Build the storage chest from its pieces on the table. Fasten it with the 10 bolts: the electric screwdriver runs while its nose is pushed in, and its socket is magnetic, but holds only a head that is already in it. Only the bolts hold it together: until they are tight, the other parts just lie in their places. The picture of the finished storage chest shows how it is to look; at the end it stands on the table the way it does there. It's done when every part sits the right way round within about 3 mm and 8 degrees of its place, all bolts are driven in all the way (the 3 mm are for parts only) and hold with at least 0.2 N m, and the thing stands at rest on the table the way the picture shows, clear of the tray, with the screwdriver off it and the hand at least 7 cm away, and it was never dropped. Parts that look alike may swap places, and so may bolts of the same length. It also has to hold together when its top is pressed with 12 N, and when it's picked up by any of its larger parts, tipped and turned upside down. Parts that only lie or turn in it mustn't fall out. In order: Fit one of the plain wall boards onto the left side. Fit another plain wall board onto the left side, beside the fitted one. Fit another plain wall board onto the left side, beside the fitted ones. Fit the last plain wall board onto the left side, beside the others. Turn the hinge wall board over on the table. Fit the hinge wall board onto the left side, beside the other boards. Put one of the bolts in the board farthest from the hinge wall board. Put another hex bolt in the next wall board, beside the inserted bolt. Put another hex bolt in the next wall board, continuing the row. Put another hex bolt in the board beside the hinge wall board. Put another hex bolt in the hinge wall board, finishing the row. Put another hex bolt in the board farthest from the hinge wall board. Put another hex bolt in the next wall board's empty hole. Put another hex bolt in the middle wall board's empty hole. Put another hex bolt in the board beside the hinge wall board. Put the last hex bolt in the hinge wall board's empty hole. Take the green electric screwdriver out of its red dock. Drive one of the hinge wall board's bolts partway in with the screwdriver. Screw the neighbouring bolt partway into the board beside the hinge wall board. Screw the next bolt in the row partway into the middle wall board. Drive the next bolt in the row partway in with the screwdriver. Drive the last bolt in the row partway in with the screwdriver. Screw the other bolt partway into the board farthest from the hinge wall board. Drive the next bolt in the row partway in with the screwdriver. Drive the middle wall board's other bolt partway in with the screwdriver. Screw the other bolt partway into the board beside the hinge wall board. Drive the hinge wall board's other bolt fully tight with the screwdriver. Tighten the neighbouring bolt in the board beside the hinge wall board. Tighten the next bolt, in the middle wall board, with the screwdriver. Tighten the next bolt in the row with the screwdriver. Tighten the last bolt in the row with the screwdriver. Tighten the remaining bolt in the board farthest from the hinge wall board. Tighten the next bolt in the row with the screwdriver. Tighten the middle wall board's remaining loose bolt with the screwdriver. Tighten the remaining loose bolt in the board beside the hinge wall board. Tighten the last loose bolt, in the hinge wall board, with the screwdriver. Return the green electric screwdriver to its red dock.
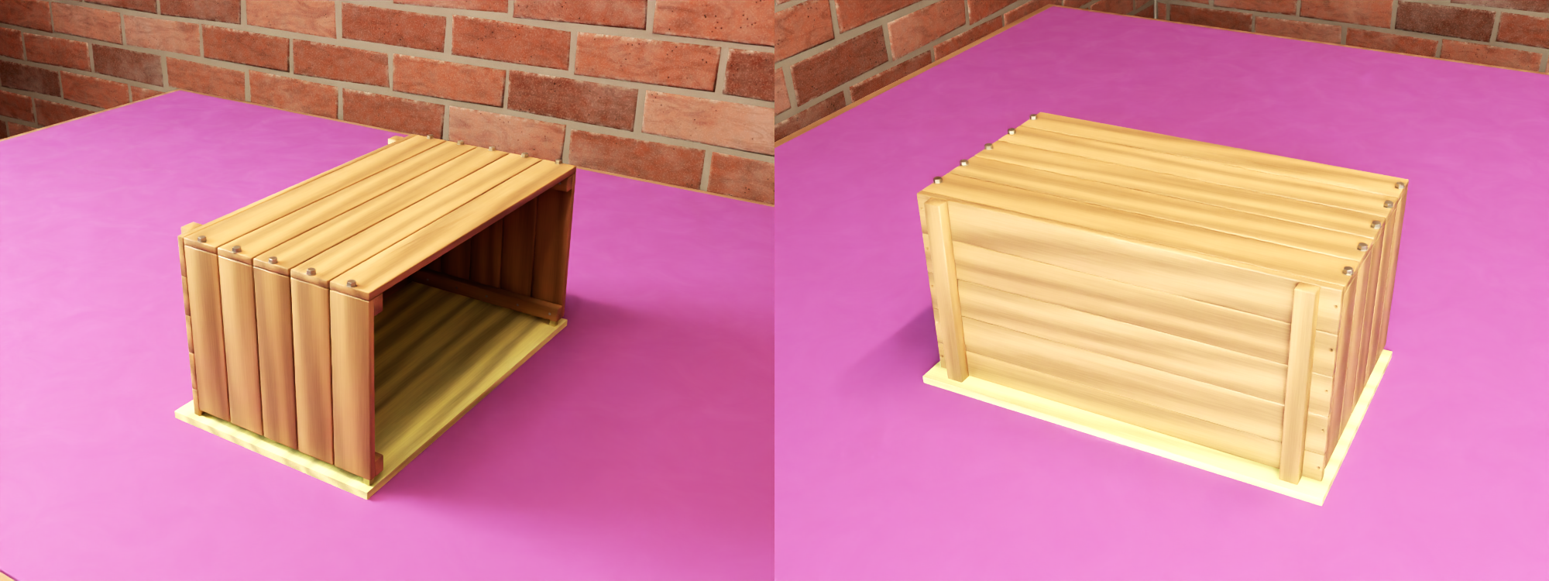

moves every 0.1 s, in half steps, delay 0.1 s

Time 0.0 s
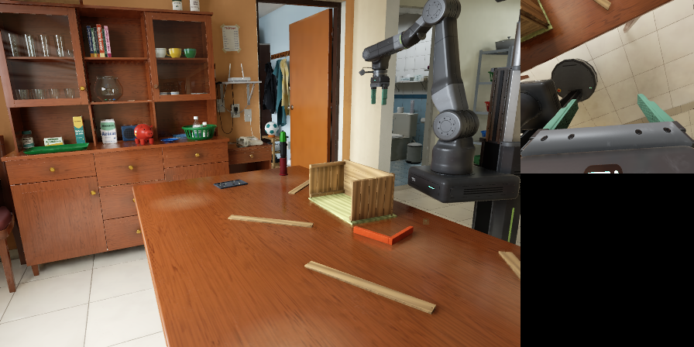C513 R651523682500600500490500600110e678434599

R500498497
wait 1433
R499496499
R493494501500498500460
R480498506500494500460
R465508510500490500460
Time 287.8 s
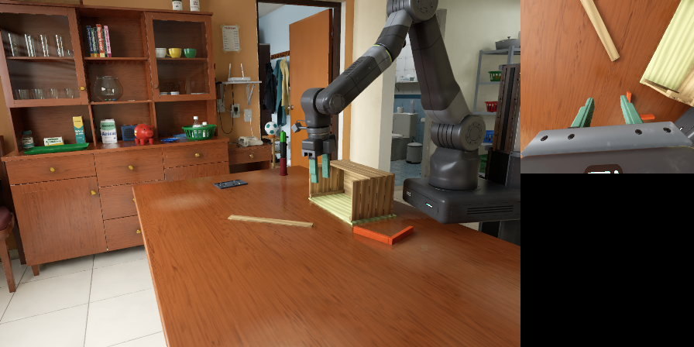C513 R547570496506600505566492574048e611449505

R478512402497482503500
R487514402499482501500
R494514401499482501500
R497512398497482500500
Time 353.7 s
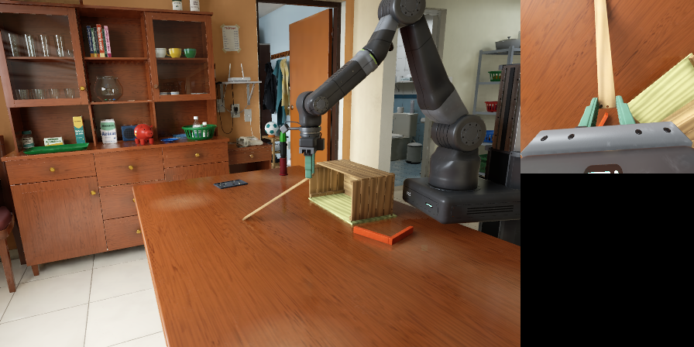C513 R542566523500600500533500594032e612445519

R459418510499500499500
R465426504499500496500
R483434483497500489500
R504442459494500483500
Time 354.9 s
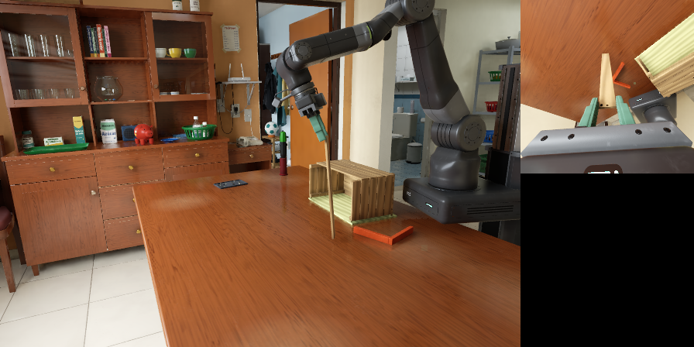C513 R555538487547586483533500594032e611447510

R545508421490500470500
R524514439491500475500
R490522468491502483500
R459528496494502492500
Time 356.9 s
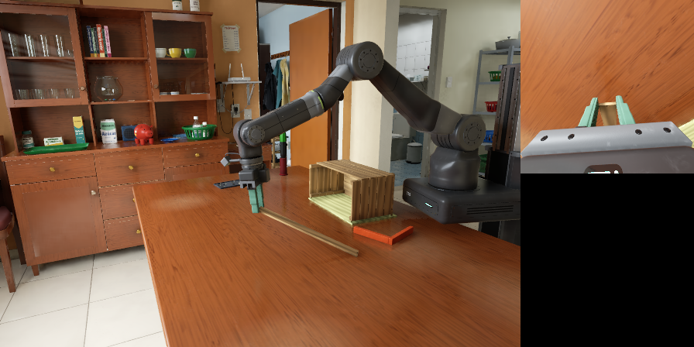C513 R499594494506600498534500594032e573488501

R479578510
R487566507503500506500
R494550503
R500532500
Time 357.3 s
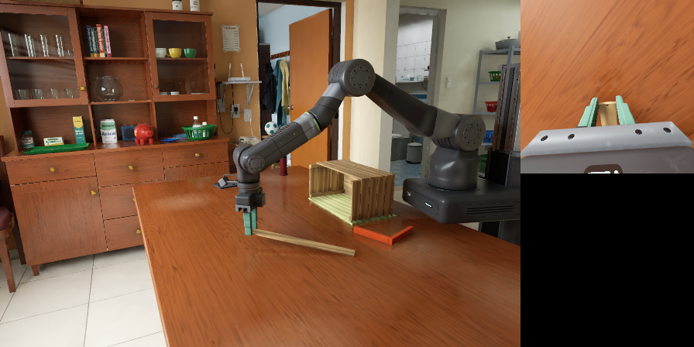C513 R495612495501600500534499594032e569498500

R501518501
R500510503
hold
R501498501
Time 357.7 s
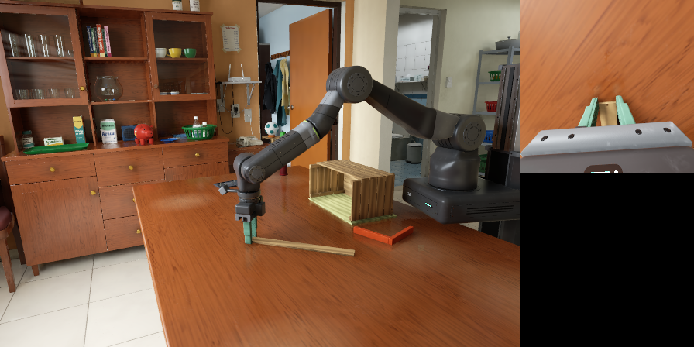C513 R494615495500600500534499594032e568500500

hold
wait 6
R501498501500500500516
hold
hold
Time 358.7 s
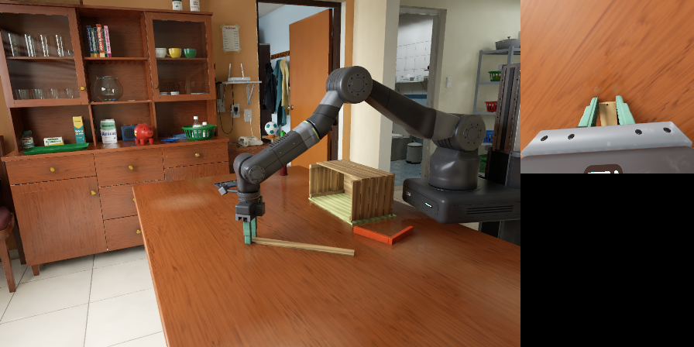C513 R494615496500600500534500594032e568500500

hold
hold
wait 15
R503494500
R506486497
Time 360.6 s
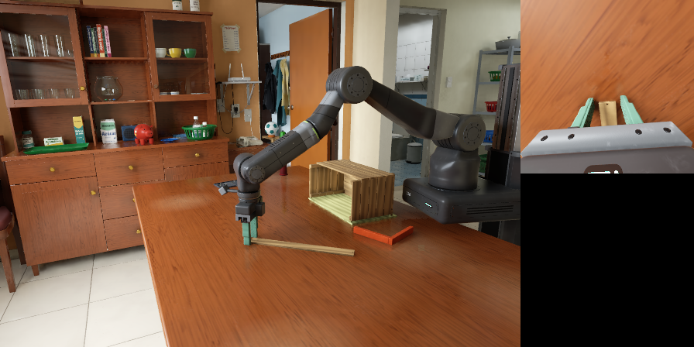C513 R495614495500600500534500594048e568500500

R513474487499500501500
R523466477497500503500
R537458466499500504500
R555456456499500504500
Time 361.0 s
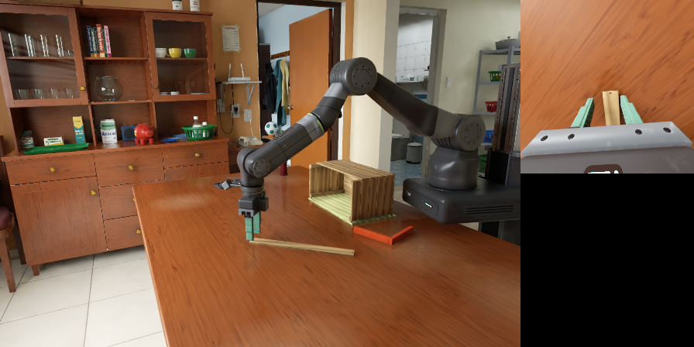C513 R499608491498600499534501594048e573491498

R569464453499500504500
R579474457497500503500
R589488464
R595498470
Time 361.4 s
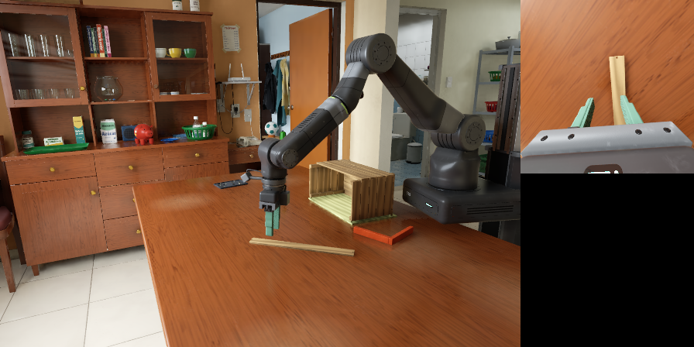C513 R516602481496600498534503594048e583478493

R596508480500500497500
R595512487501500496500
R586514493503500494500
R574514497503500494500
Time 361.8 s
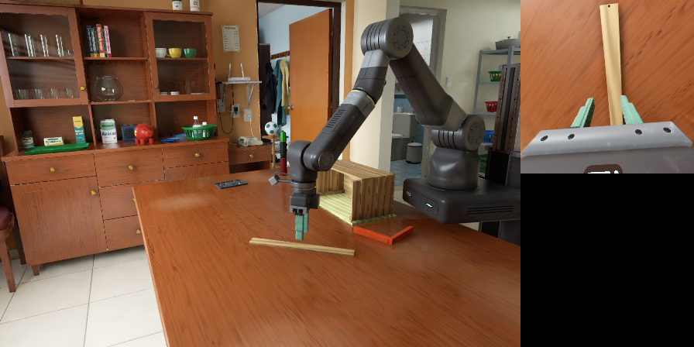C513 R536605477498600499534501594048e591471488

R552510501501500496500
R533504504
R517502503
hold
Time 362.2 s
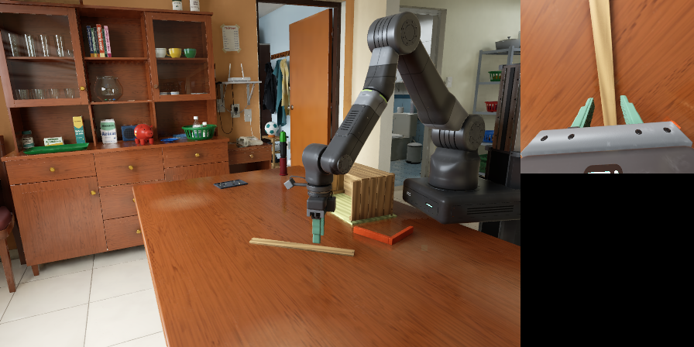C513 R544606477500600500534500594048e593470487

hold
R501498501
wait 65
R501500501500500500492
R501506501
R503512503
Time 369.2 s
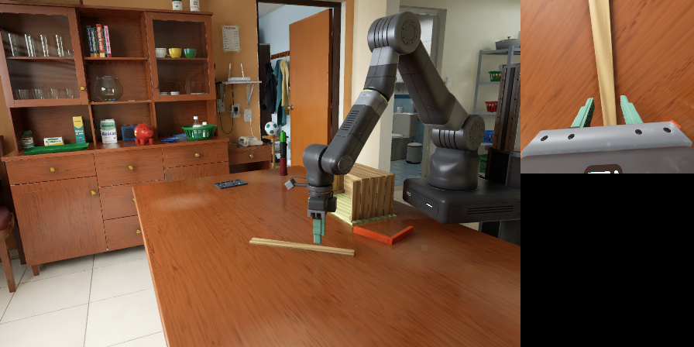C513 R544607477500600500534500594048e593470487

R504524501
R506532500
R504530501
R503522503
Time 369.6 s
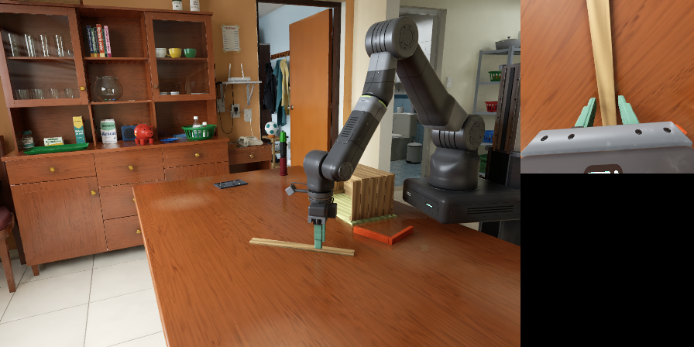C513 R545614477500600500534500594040e590474485

R501512501
R501506501
hold
hold
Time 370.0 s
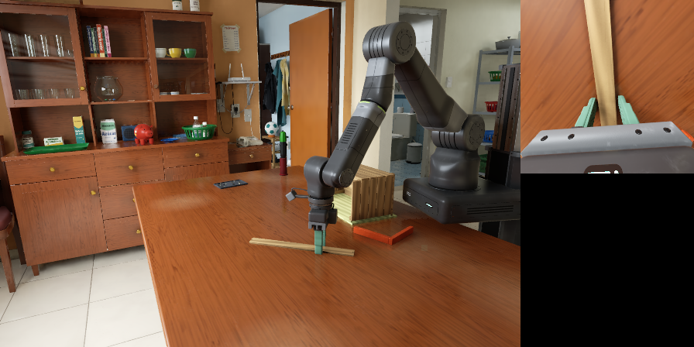C513 R545615477500600500534500594039e589475484

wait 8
R501498501
R501494501500500500480
hold
R503496503
hold
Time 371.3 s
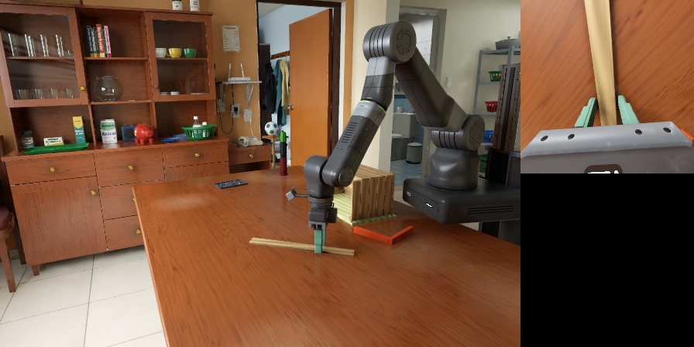C513 R545615478500600500534500594040e590475485

R501498501
hold
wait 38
R501494501
R501486501
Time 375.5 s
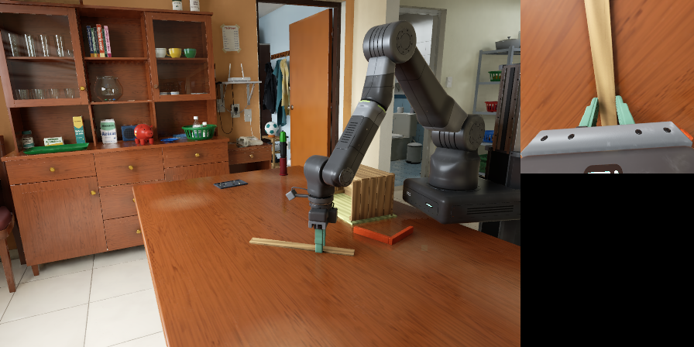C513 R545614477500600500534500594030e590475485

R501472510500502500500
R499456521500506500500
R496442535499512501500
R496434550499516501500
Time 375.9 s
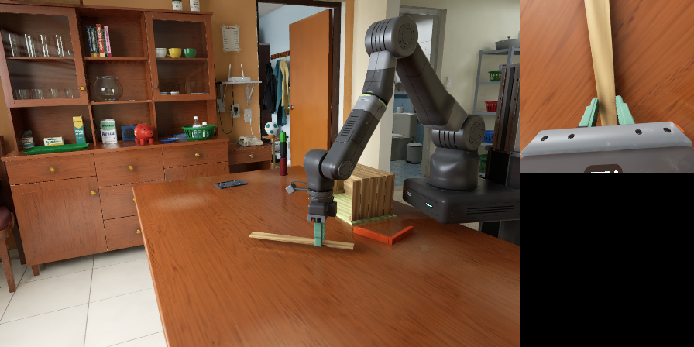C513 R545606482500600500538500592030e593468490

R497430562500520500500
R500432571501524501500
R504434572501524501500
R510436572501524501500
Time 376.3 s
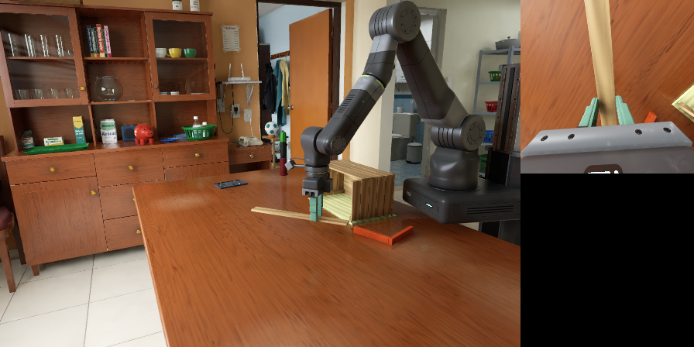C513 R544592494499600500551501586030e600457502

R514438573501526501500
R521440578501526499500
R527442578503526497500
R536446575503526497500
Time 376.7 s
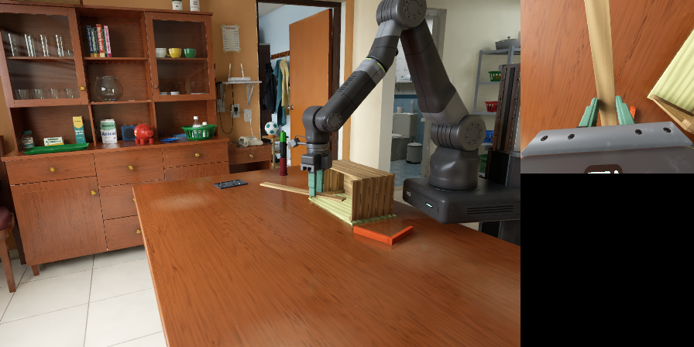C513 R549577513499600501569500572030e609448513

R544452575503528497500
R550458578503528494500
R555462578503528494500
R560468573504530493500
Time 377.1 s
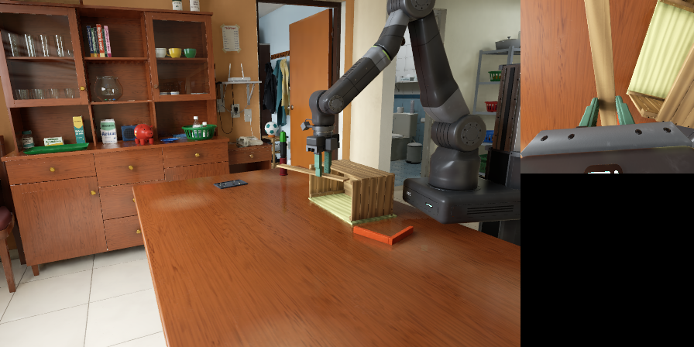C513 R558569528503600502581497558030e620441522

R562474568504530493500
R564484563503528492500
R554502551503522494500
R540522537503516494500
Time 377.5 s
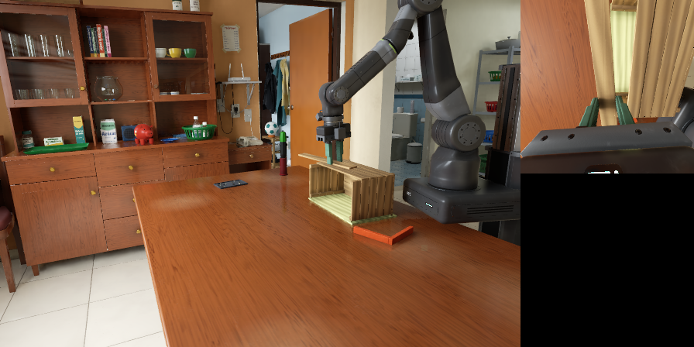C513 R571565542508600502592492539030e627438527

R523536520
R510540510501504499500
R504530504
R501518501
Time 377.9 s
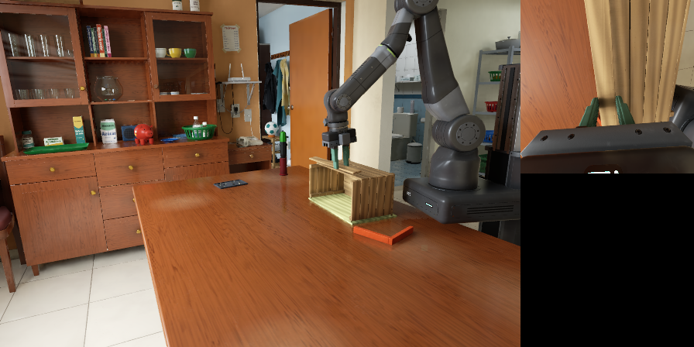C513 R575572546511599503594489533030e622440529

R500508500
hold
hold
hold
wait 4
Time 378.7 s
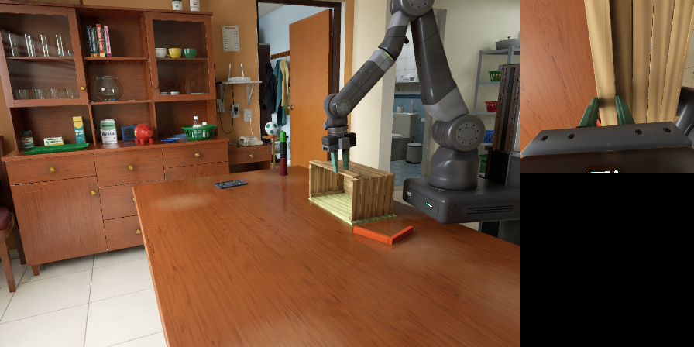C513 R575574547510599503594489533030e621441529

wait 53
R501502499
R501506499
R500508500
R500508500
R503506500
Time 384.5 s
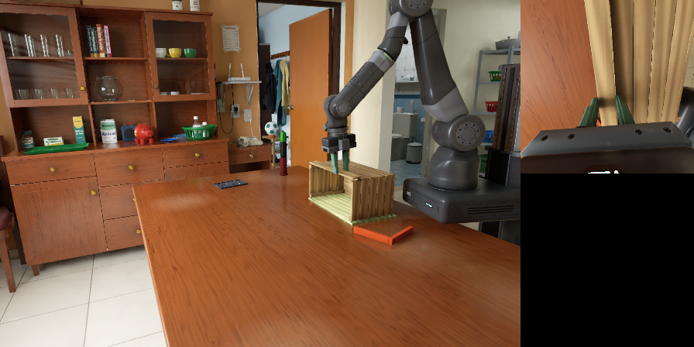C513 R575575546510599503594489533030e619441529

hold
R503500500
hold
R500500500500500500514
R500500500500500500505
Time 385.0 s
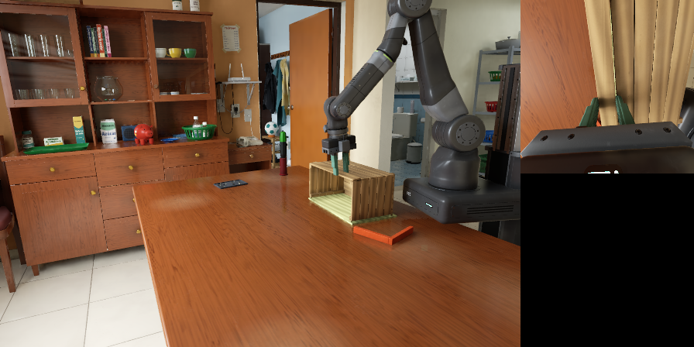C513 R575576547510599503594489533030e618441529

hold
hold
R503500500
R506500500
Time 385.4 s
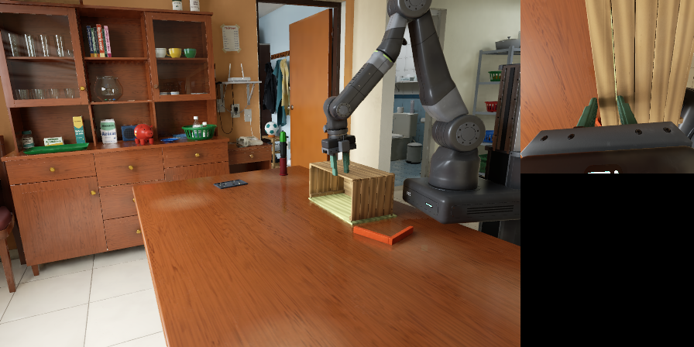C513 R575576547510599503594489533035e618442529

R507498501
R507498501
R507500501
hold
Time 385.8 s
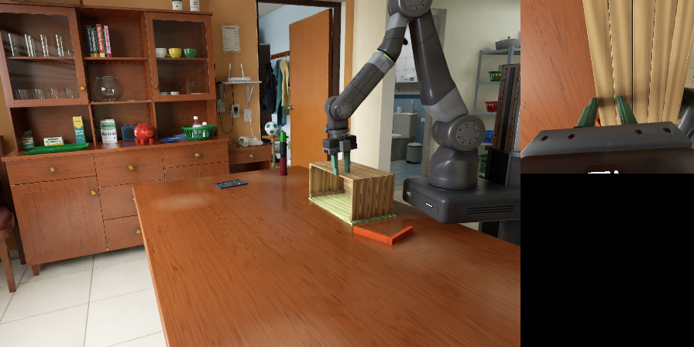C513 R576576547510599503594490533036e619441529

R506500500
hold
R506500500499500499510
hold
hold
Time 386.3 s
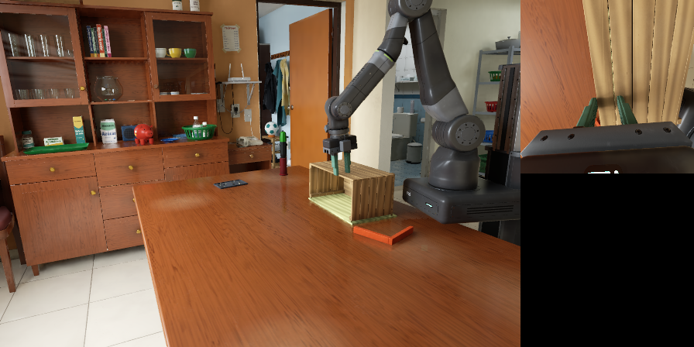C513 R576576547510599502594490533046e619441529

hold
hold
hold
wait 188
R501492501
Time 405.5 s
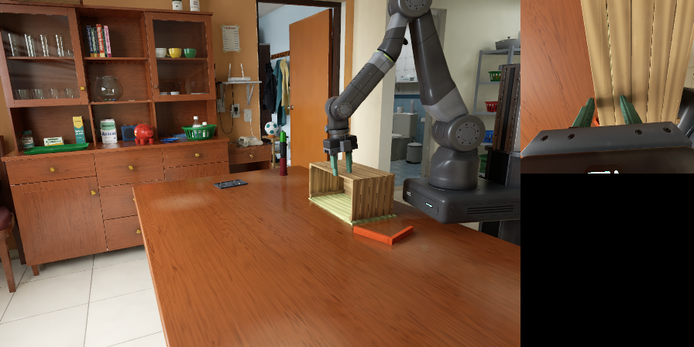C513 R576576547511599502594489533046e619441529

R501482501
R501462501
R499442501
R499422501
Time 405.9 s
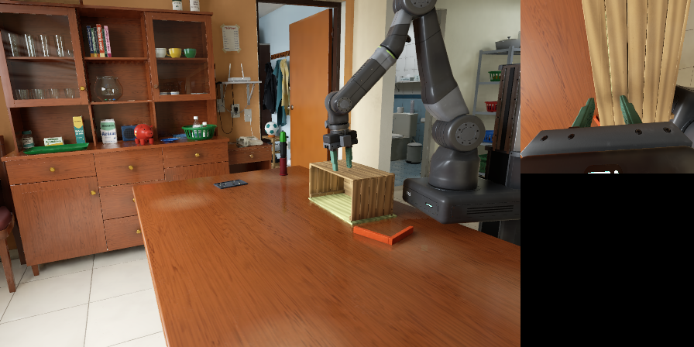C513 R576568547510599502594489533046e626438529

R497408500
R499402499
R501400496
R503408497
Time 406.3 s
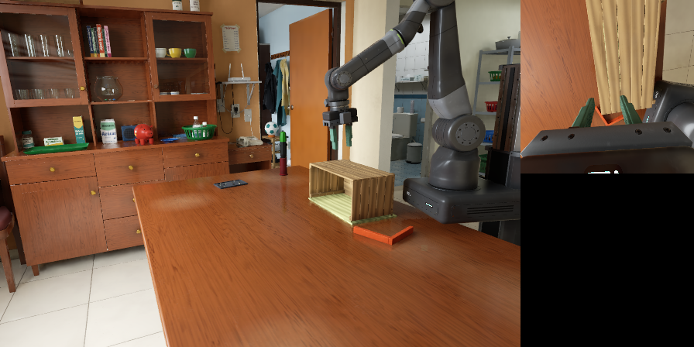C513 R576547547510599502594490533046e642434529

R503420500
R501442501
R501466499
R501484499
